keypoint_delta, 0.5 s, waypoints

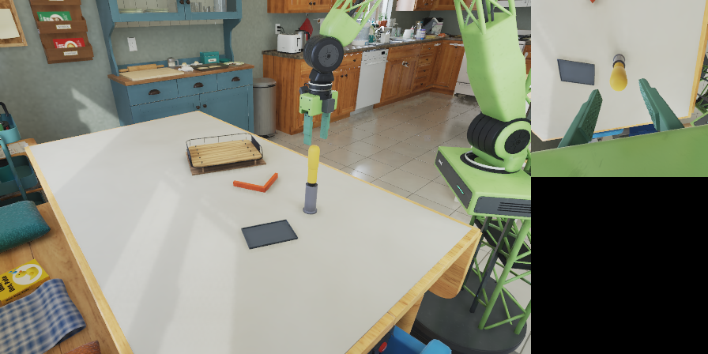R 148 348 900, -1 100 1, 76 0 66, 62. Base. Camera 600, 0 47 89, 100 1 0

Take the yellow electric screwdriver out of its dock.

R500512500505501504495501495 B500500500
